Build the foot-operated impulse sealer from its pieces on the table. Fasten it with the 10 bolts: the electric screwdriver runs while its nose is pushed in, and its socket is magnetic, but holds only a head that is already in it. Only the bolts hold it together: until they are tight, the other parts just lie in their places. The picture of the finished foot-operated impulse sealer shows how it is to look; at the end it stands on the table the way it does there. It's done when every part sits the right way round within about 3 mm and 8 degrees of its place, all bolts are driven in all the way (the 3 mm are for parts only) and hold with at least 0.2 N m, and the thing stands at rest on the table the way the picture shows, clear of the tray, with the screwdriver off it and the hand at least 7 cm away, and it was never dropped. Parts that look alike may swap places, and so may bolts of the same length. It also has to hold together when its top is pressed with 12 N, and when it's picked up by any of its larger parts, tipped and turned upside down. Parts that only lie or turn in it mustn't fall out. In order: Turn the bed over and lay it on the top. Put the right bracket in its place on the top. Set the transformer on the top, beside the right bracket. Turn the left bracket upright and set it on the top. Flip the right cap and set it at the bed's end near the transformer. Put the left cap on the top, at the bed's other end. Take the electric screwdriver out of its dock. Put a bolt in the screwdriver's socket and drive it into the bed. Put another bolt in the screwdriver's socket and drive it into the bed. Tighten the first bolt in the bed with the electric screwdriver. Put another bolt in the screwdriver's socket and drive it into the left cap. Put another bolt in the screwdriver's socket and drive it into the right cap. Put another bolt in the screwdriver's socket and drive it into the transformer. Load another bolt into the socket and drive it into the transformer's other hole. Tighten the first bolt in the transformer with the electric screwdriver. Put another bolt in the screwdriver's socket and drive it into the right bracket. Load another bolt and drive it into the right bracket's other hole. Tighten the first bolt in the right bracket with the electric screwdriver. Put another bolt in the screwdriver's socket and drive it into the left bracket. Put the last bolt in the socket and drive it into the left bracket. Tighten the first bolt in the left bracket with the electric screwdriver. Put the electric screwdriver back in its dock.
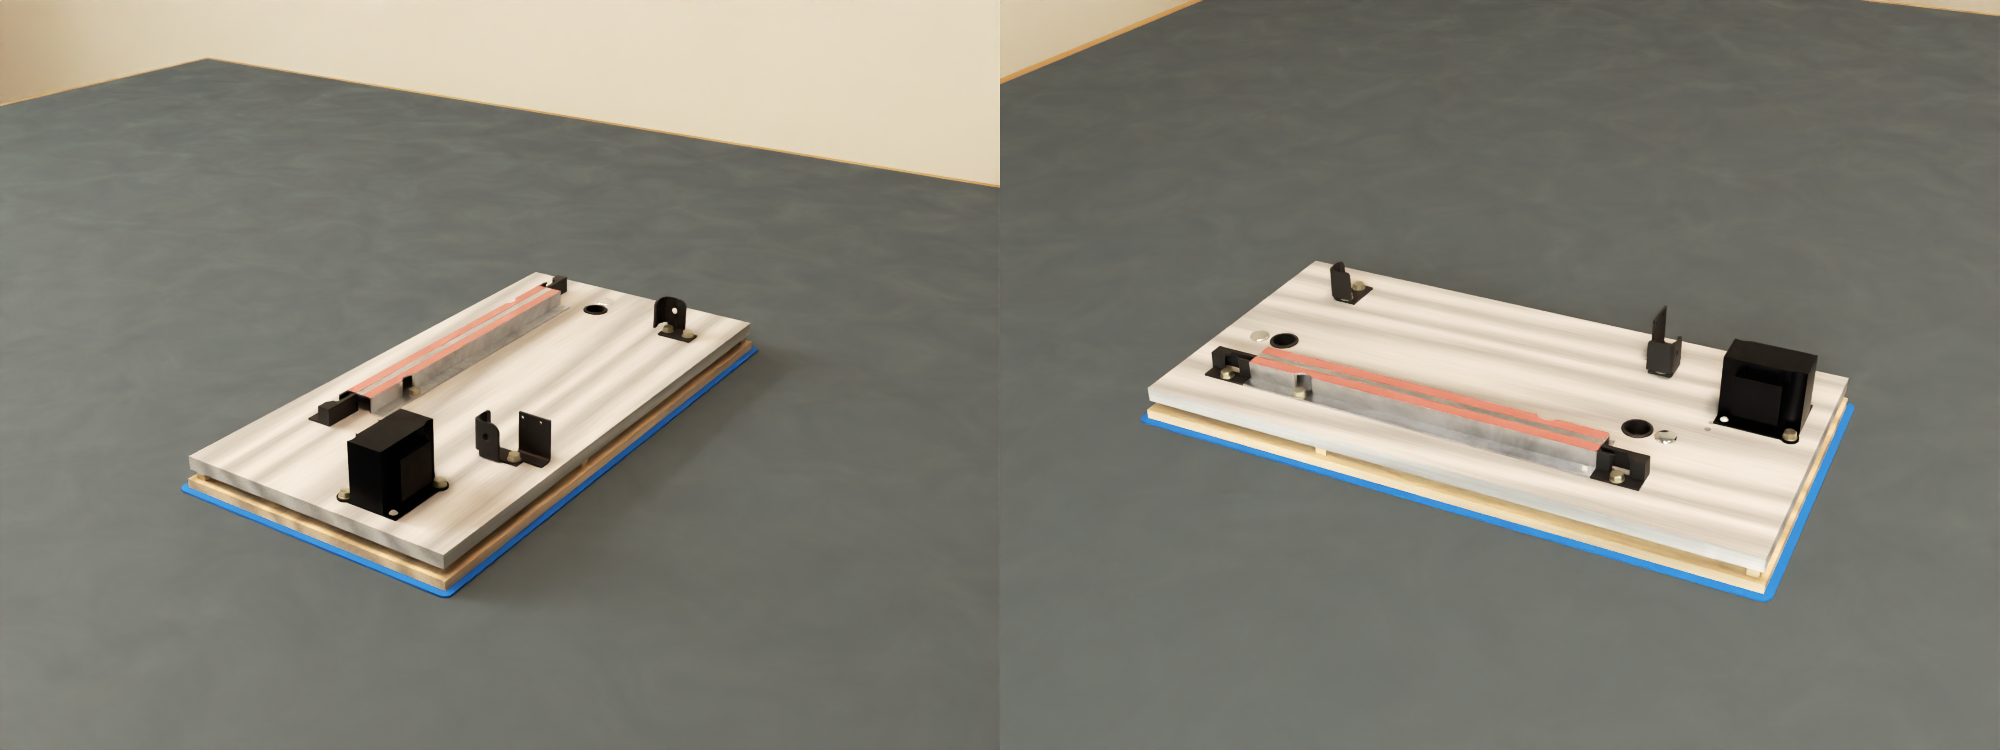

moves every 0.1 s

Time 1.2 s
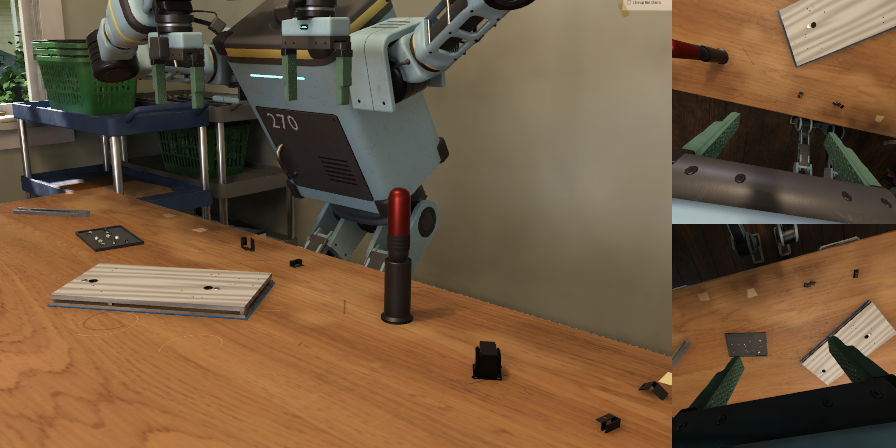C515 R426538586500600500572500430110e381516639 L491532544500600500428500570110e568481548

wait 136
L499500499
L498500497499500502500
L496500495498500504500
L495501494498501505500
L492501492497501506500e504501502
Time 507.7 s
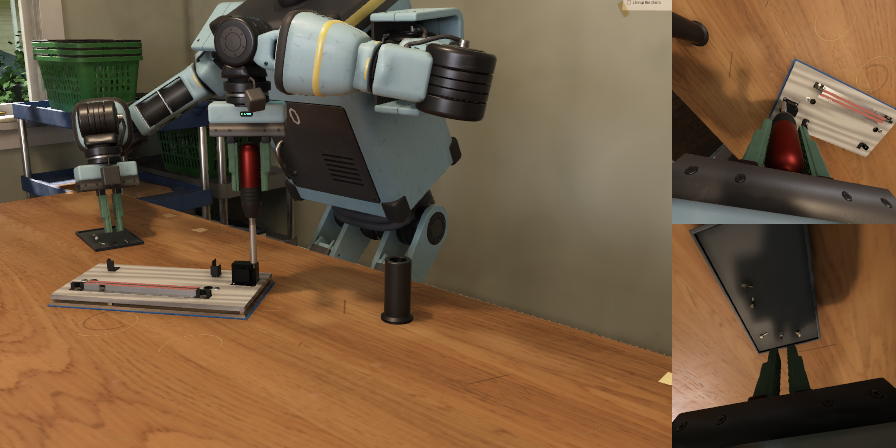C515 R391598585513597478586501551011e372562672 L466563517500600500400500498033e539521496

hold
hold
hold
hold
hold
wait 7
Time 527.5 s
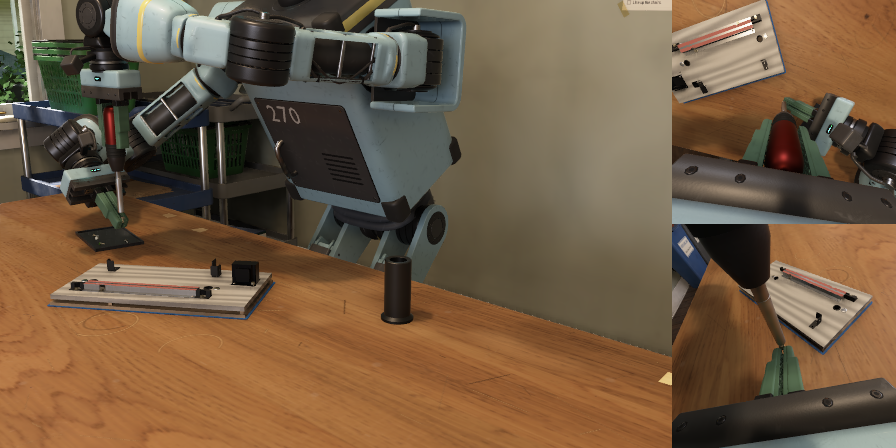C515 R402588561558558443430501429002e377569668 L403553560500600500422500563033e471511525

L501502501
L501502500
L501502500
hold
L500500500
L500500500
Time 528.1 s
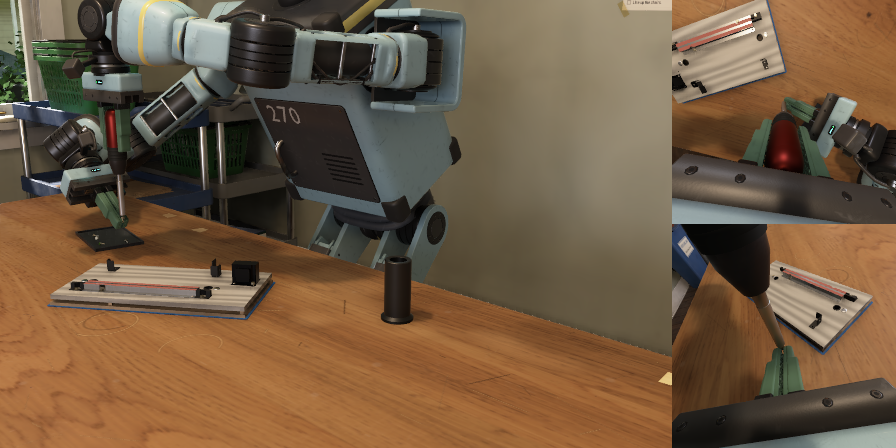C515 R402588561558558443430501429002e377569668 L403554560500600500422500563033e471512525

L500501501
hold
L500500500
hold
L501500500
L501501500
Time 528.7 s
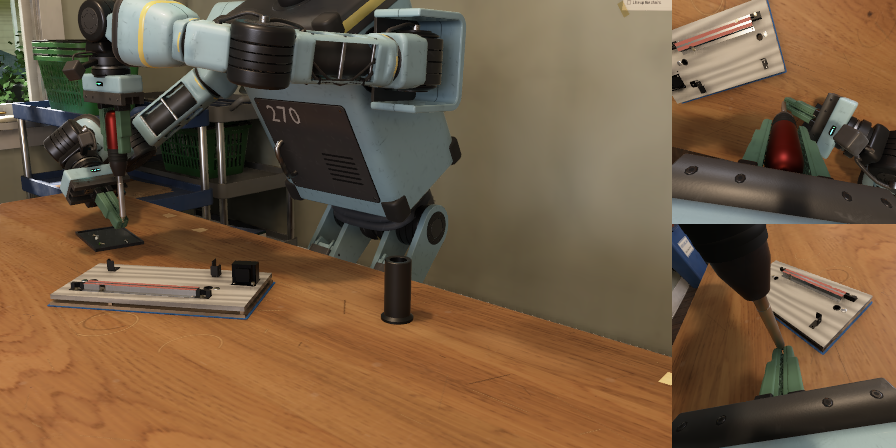C515 R402588561558558443430501429002e377569668 L403555560500600500422500563033e471512525

hold
R500499500 L500499500
hold
hold
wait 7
L499500500
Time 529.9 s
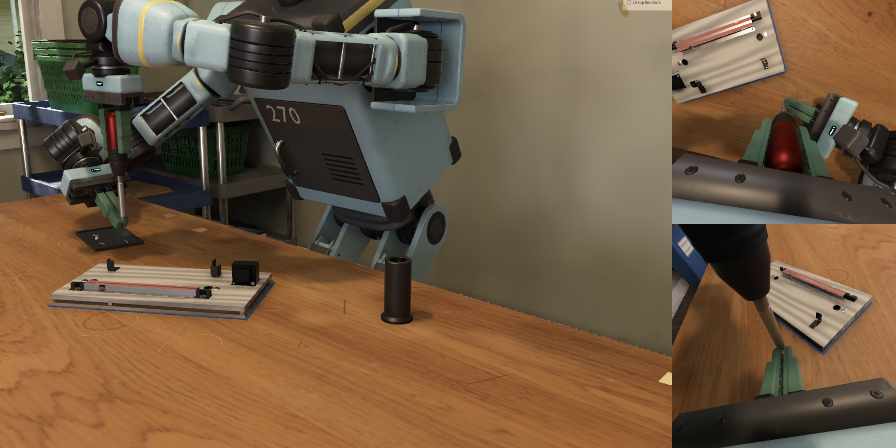C515 R402588561558558443430501429002e377569668 L403555560500600500422500563033e471512525

L500500499
hold
L501500500
L501500501
hold
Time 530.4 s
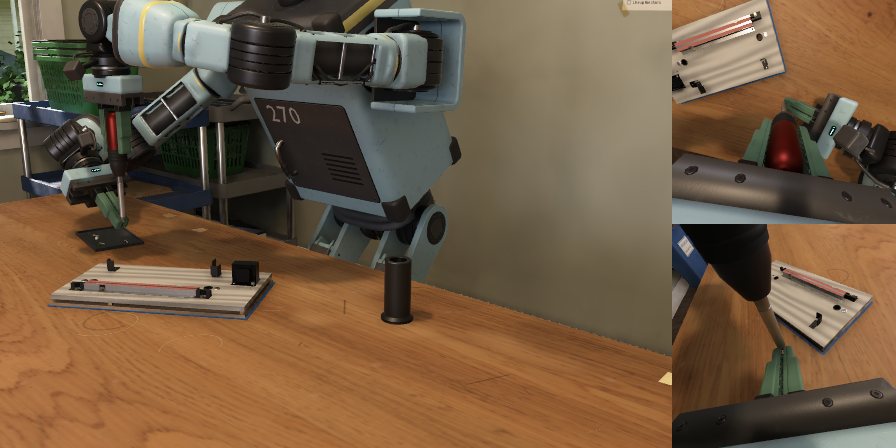C515 R402588561558559443430501429002e377569668 L403555560499600500422499563033e471512525

L500499501
L499499501
hold
L499500500
L500500499501498500500
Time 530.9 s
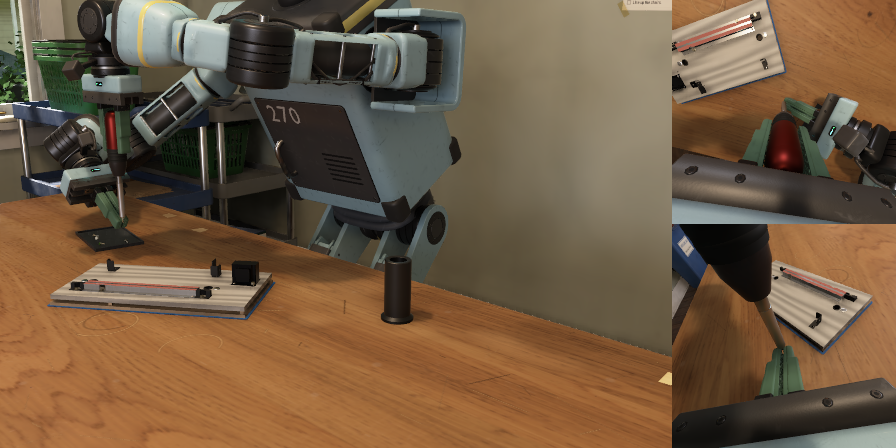C515 R402588561558559443430501429002e377569668 L403555560500600500422500563033e471512525

L501500499500491500500
L501500500500485500500
L500500501500482500500
L500500501500481500500
L500500500500481500500
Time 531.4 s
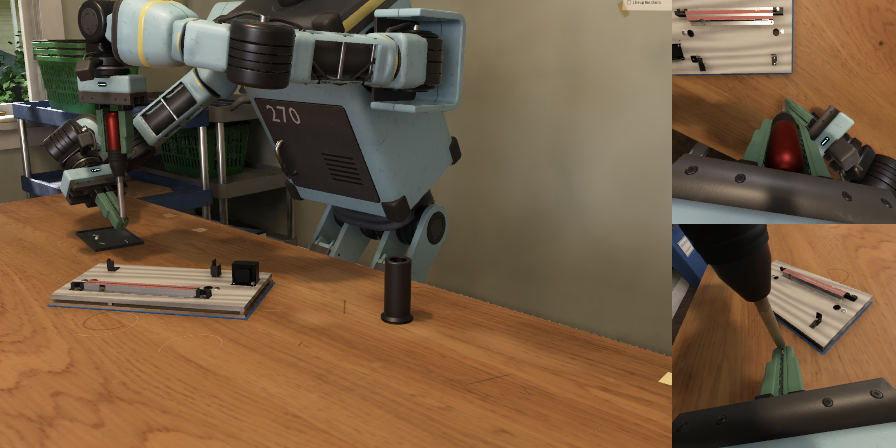C515 R402588561558559443430501429002e377569668 L403555560500600500407500537033e471512525

L500500500500481500500
L500500500500481500500
L500500500500481500500
L500500500500481501500
L500500500500482501500
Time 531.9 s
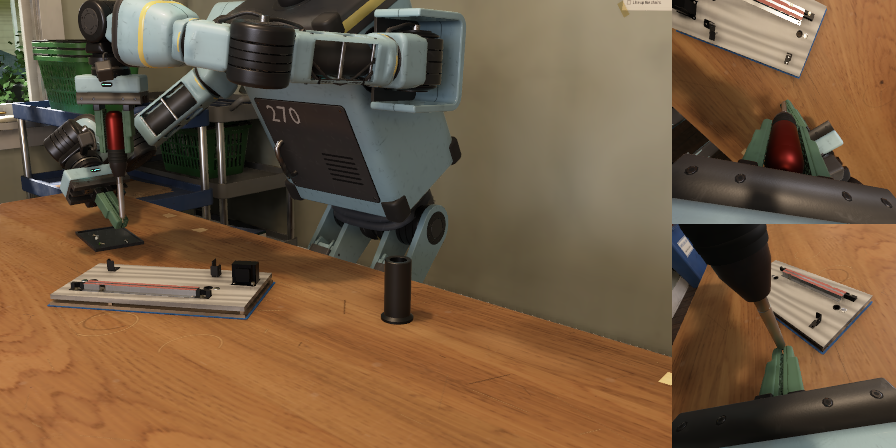C515 R402588561558559443430501429002e377569668 L403555560500600500400500502033e471512525

L500500500500482500500
L500499500500481500500
L500499501500481500500
L500499500500482500500
L500499500500481500500
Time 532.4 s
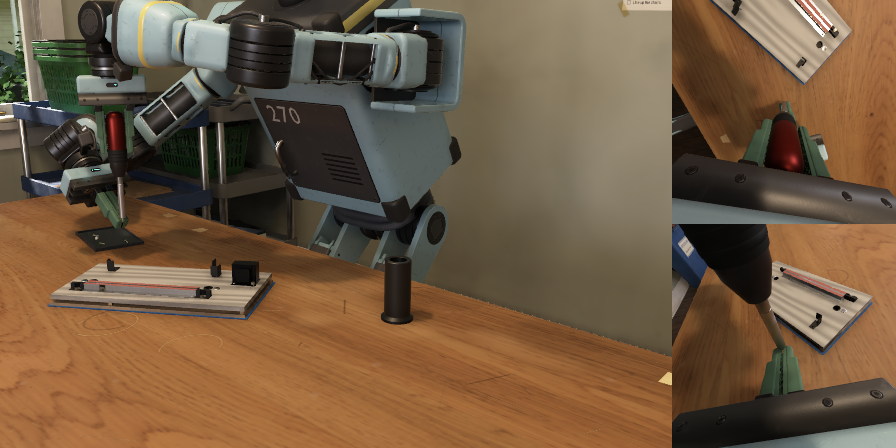C515 R402588561558558443430501429001e377569668 L403555560500600499406500467033e471512525

L500499500500481501500
L500499500500482501500
L500499500500482500500
L500499500500481500500
L500499500500483500500
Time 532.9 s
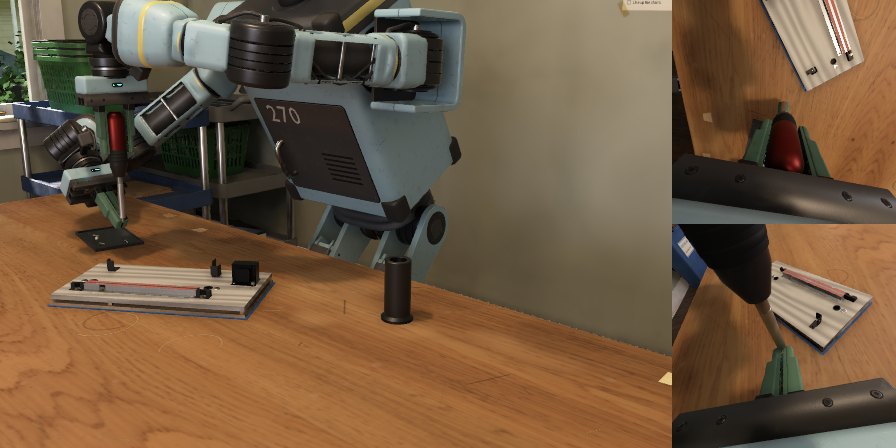C515 R402588561558558443430501429001e377569668 L403555560500600500423500436033e471512525

L500499500500490500500
hold
hold
hold
hold
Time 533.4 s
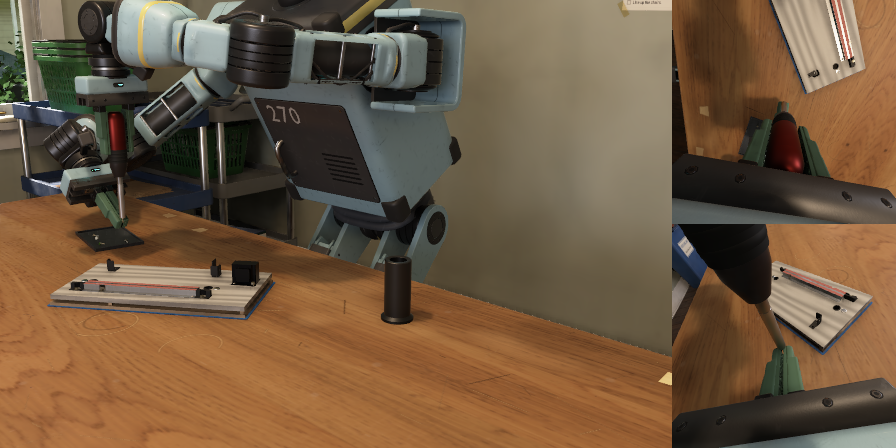C515 R402588561558558443430501429002e377569668 L403555560500600500426500432033e471512525

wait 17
R500501500500500500514
R500501500500500500508
hold
hold
hold
hold
R500499501
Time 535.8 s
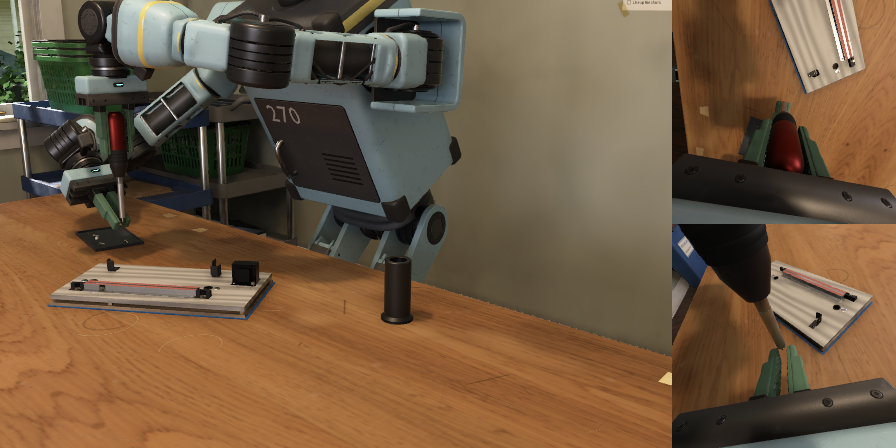C515 R402588561558558443430501429010e377569668 L403555560500600500426500432033e471512525

R494496507501501500500
R487494513504502499500
R487497515511507498500
R491503514519512497500 L501498500
R494507512523515497500 L504494498500501500500
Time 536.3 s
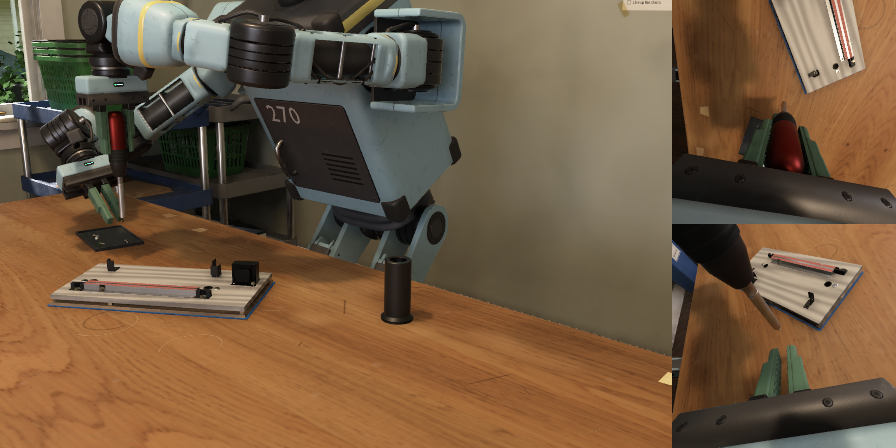C515 R397588567553568449421517440010e374565671 L403555560500600500426500432033e471512525

R494508512524516497500 L510489494500503500500
R494508512524518498500 L522492487500508500500
R493508513524519499500 L533498480500513500500
R493507513523520500500 L539503476500515500500e535502469
R493507513521520501500 L540504475500515500500e538496470
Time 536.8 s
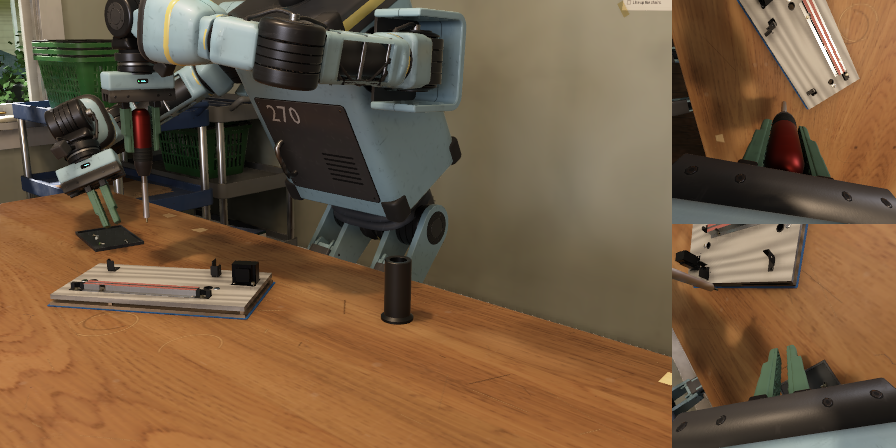C515 R394592574540585466408536484010e371559669 L419553551499600499414499448033e482512514

R493507514520521502500e496495494 L540504476501515499500
R494507514520522503500 L540504476501515499500
R492505512519522504500 L540502475500515500500
R493509513519523504500 L541506475500515499500
R492506512517523506500 L539504475500515499500
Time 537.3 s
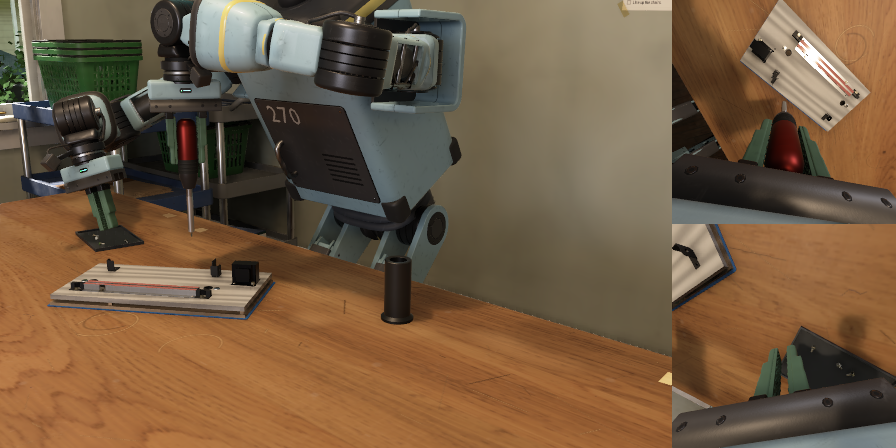C515 R389596581523596485410527535010e369557665 L440556538499600500403499474033e505513501

R493507513516523507500 L539506476500515499500
R493507513515524508500 L539508477500515500500
R493506513514523508500 L536508479500514500500
R495504510511518507500e498495493 L526510485500510500500
R496503507508513505500e496490494 L514512491500505499500
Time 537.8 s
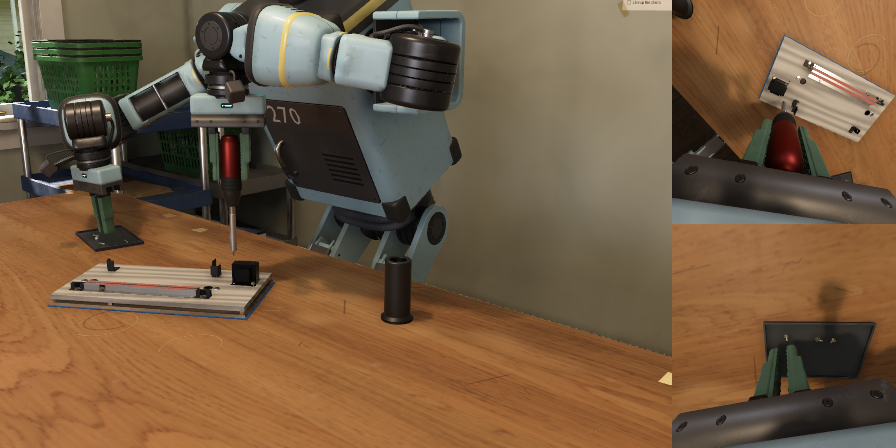C515 R386599588508600503429503570010e369556661 L458561527499600500400499498033e527517496

R497502504504507503500 L505509497500502499500
R499501502
L500499500
R500499500500500500500
hold
R500500500
hold
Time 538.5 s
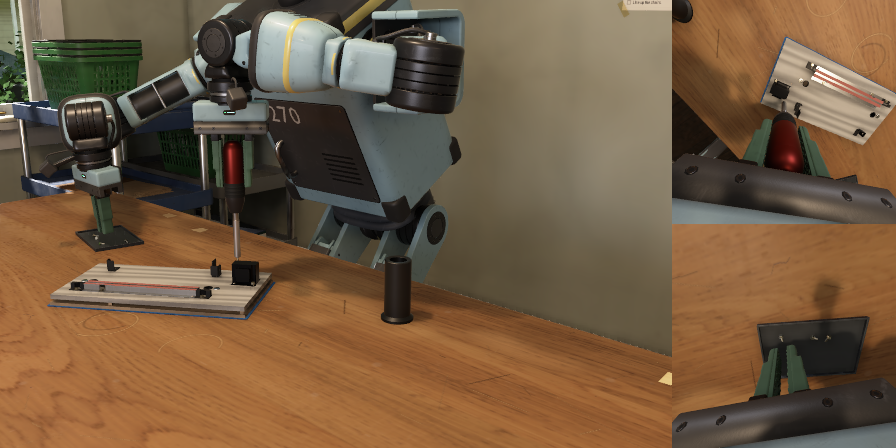C515 R386599588506600506432500573010e368554660 L459563527500600500400500499033e529518496

hold
hold
hold
hold
hold
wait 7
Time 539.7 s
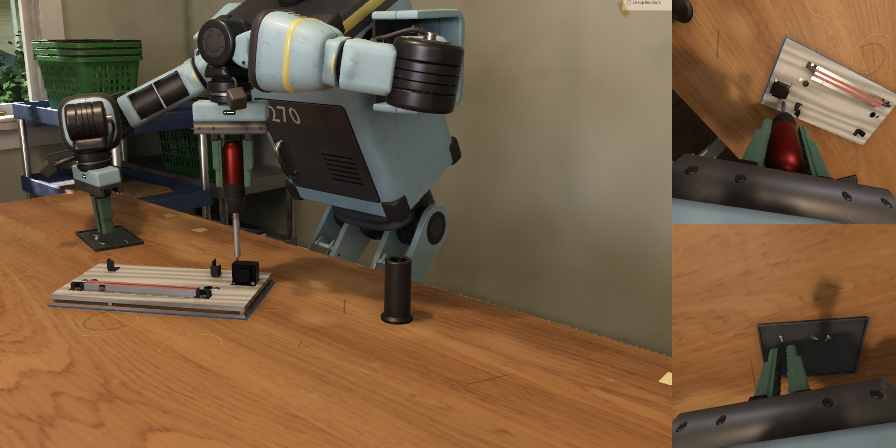C515 R386599588506600506432500573010e368554660 L459563527500600500400500499033e529518496

hold
hold
hold
hold
hold
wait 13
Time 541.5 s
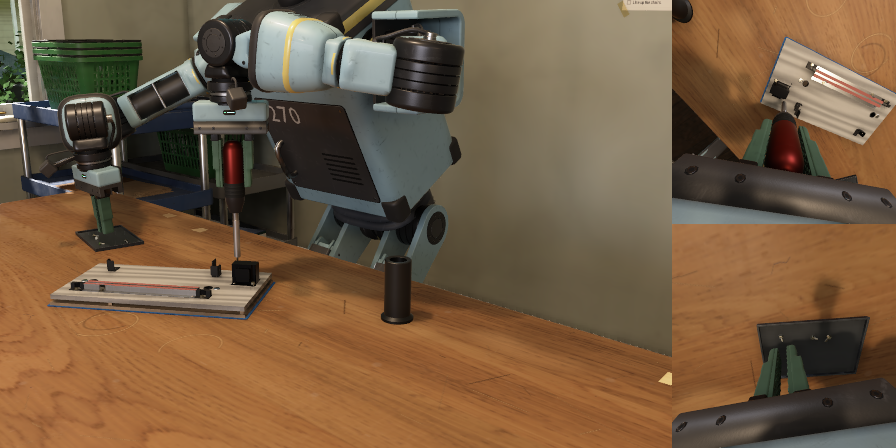C515 R386599588506600506432500573010e368554660 L459563527500600500400500499033e529518496

hold
hold
hold
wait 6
R500501500 L500500500
R500505500 L500505499
